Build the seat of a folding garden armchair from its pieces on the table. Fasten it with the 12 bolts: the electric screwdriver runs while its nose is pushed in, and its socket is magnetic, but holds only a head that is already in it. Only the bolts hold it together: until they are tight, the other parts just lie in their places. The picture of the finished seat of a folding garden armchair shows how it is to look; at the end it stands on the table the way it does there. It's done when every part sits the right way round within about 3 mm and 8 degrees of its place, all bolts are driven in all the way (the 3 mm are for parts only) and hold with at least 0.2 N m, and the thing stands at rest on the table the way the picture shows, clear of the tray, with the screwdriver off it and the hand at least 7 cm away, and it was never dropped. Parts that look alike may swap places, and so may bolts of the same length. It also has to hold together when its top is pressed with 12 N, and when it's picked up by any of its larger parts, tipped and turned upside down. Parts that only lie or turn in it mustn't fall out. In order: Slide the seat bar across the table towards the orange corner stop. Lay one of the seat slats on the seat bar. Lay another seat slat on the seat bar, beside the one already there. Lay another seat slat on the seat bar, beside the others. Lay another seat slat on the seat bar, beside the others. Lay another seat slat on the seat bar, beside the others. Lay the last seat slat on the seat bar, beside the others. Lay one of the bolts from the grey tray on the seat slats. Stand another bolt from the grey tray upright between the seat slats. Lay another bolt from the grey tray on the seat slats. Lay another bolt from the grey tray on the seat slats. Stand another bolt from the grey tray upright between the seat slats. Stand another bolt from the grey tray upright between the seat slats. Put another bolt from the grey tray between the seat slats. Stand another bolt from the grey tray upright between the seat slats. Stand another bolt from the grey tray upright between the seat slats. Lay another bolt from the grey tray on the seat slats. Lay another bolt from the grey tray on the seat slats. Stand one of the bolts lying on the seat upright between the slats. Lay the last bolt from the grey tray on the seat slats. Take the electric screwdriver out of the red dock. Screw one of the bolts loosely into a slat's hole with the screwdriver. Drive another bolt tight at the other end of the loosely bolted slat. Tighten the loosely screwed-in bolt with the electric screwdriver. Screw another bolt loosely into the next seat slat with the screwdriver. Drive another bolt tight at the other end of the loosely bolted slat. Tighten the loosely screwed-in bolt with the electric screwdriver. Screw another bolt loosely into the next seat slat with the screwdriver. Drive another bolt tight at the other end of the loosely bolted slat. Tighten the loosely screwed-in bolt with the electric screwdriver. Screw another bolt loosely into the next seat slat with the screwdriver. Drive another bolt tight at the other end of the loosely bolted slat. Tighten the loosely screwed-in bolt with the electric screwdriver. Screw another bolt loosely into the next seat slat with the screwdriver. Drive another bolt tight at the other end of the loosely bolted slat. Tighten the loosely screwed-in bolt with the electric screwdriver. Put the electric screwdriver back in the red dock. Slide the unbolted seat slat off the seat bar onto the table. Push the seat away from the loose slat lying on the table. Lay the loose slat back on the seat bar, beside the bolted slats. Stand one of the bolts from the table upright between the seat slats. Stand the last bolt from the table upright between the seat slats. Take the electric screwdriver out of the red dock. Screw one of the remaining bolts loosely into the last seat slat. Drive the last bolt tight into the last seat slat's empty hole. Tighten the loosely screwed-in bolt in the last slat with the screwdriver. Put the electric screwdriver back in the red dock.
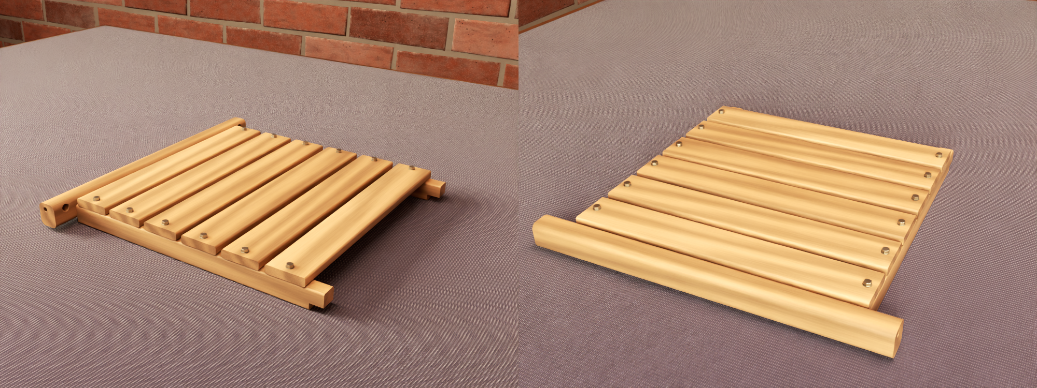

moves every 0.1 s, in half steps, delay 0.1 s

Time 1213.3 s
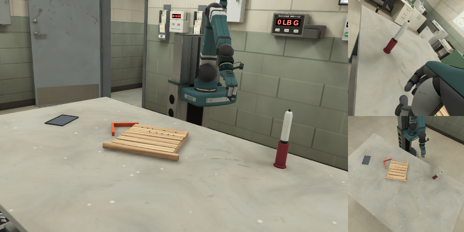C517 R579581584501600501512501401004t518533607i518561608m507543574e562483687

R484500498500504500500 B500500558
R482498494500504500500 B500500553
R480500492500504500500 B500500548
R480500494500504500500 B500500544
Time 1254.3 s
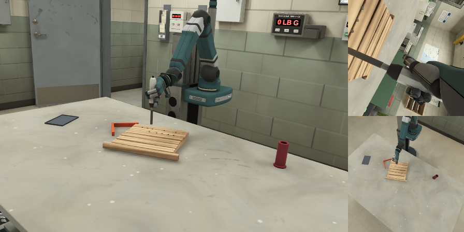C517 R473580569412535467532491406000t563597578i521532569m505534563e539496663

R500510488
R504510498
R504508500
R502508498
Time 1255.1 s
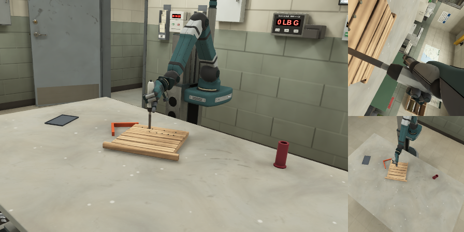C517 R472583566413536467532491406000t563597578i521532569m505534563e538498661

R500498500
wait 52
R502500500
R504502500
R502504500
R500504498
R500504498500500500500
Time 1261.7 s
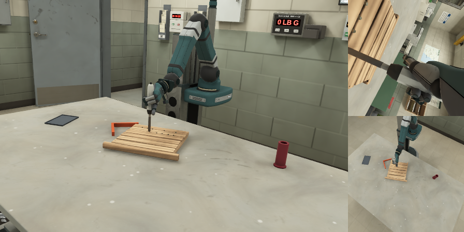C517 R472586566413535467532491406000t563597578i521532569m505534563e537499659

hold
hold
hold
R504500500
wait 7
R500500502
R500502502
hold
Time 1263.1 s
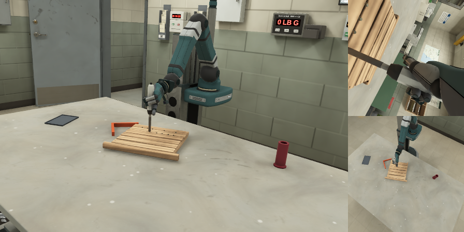C517 R473586566413535467532491406000t563597578i521532569m505534563e537499659

hold
R502498500
hold
hold
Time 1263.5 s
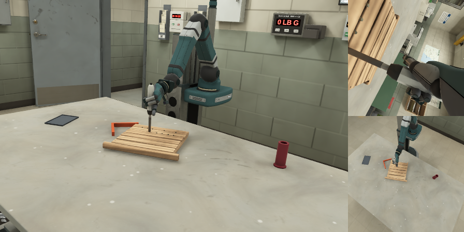C517 R473586566413535467532491406000t563597578i521532569m505534563e537499659

hold
R500500500
R500502500
R498508500
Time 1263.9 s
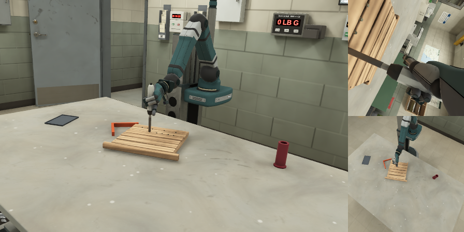C517 R473586566413535467532491406000t563597578i521532569m505534563e537499659

R498508498
R500502500
R500496500
Rm500504491
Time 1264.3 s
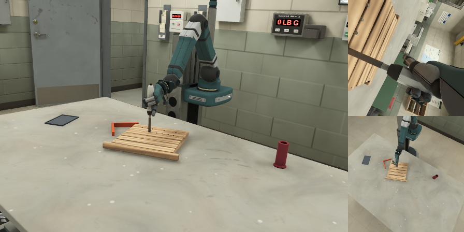C517 R472587566413536467532491406000t563597578i521532569m505534563e537499659

hold
hold
hold
hold
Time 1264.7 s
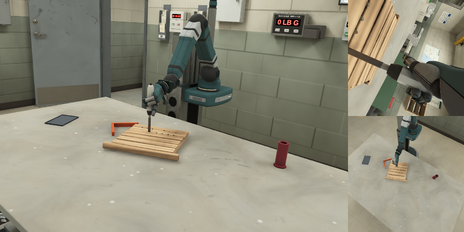C517 R472587566413536467532491406000t563597578i521532569m505534563e537499659

hold
hold
hold
hold
hold
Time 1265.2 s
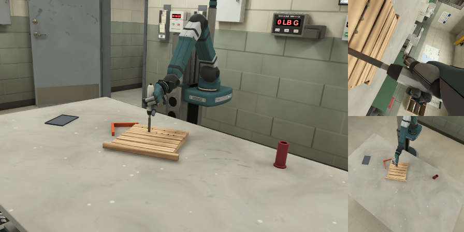C517 R472587566413535467532491406000t563597578i521532569m505534563e537499659

hold
hold
hold
hold
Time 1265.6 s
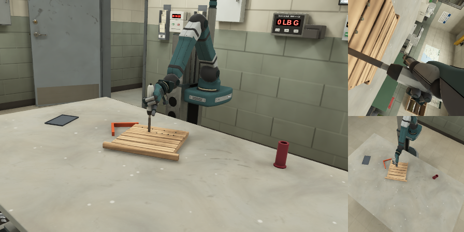C517 R472587566413535467532491406000t563597578i521532569m505534563e537499659

hold
hold
hold
hold
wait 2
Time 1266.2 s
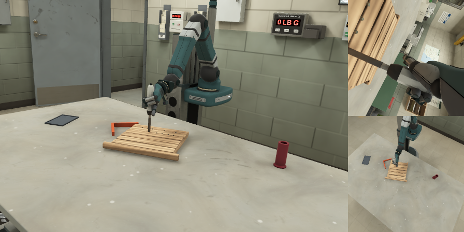C517 R472587566413535467532491406000t563597578i521532569m505534563e537499659

hold
hold
hold
hold
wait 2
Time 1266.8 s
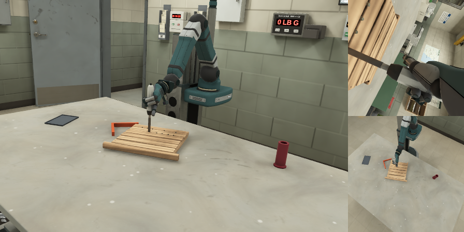C517 R472587566413535467532491406000t563597578i521532569m505534563e537499659

hold
hold
hold
hold
hold
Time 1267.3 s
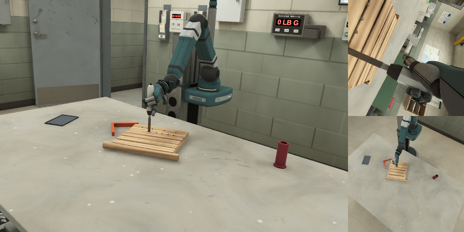C517 R472587566413535467532491406000t563597578i521532569m505534563e537499659

hold
hold
hold
hold
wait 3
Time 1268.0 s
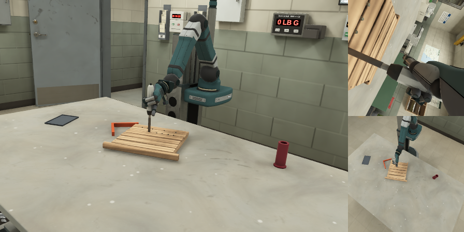C517 R472587566413535467532491406000t563597578i521532569m505534563e537499659

hold
hold
R502494500
R502478500
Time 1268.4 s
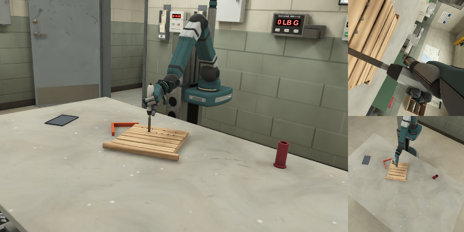C517 R472587566413535467532491406000t563597578i521532569m505534563e537499659

R500462500
R490456492
R476462480500502498500
R458476462
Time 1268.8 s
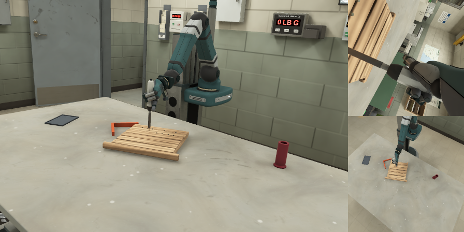C517 R471579564412535467532491406000t563597578i521532569m505534563e538497662

R444490448500504500500
R434496442500504500500
R434498440500504500500
R436498442500504498500
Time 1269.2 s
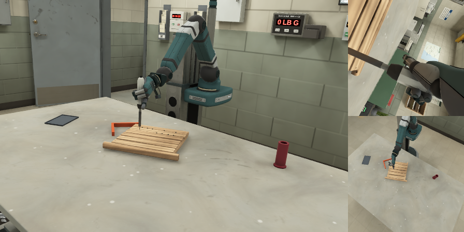C517 R459577554412536470529491405000t563597578i521532569m505534563e532504655

R438500442
R438500440498502500500
R444500442498502500500
R458506452
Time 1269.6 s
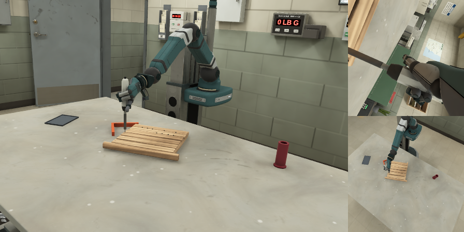C517 R446577544411536472527491404000t563597578i521532569m505534563e526513649

R474512468
R490514484500500500500
R498510494
R502506498
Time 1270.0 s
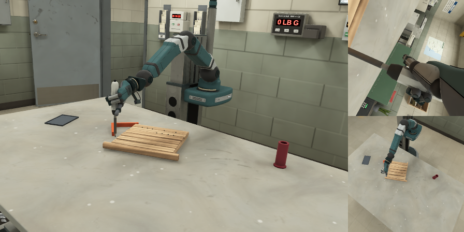C517 R439580537411536473526491404000t563597578i521532569m505534563e522521644

hold
R502506500
R502506500
hold
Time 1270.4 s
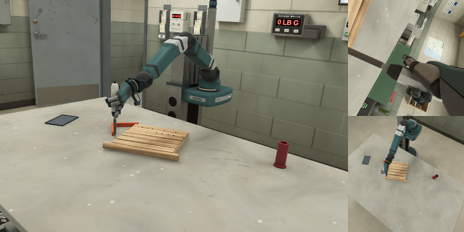C517 R439581536411535472526491404000t563597578i521532569m505534563e522522643

Ri501502494
hold
hold
hold
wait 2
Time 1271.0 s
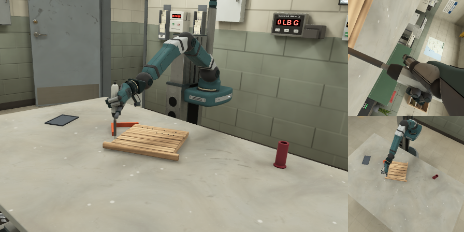C517 R440582536411535472526491404000t564597578i522532569m505534563e522522643

hold
hold
hold
hold
hold
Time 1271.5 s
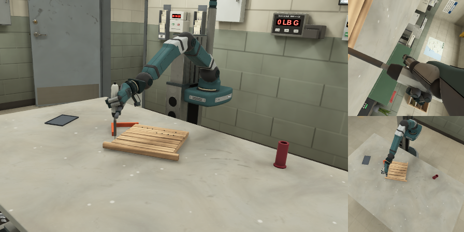C517 R440582536411535472526491404000t564597578i522532569m505534563e522522643

hold
hold
hold
hold
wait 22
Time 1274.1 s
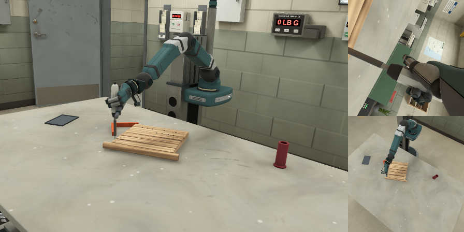C517 R440582536411535472526491404000t564597578i522532569m505534563e522522643

hold
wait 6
R502500500
hold
R502502500
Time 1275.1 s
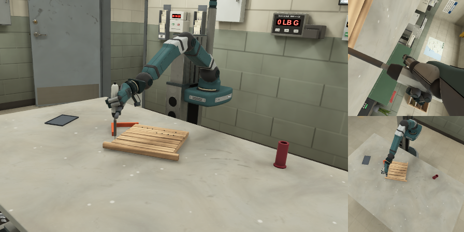C517 R440582536411535472526491404000t564597578i522532569m505534563e522522643

hold
R500502498
hold
R502500500
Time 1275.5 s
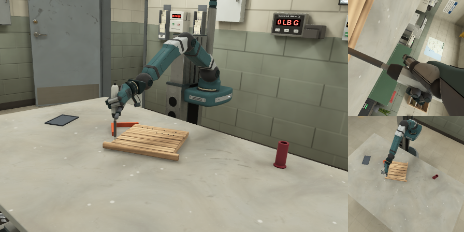C517 R440583536411535472526491404000t564597578i522532569m505534563e522523643

hold
R502498500
hold
hold
hold
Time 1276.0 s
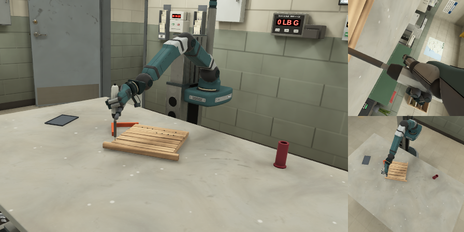C517 R440583536411535472526491404000t564597578i522532569m505534563e522523643

hold
hold
R502498502
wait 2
R502498500
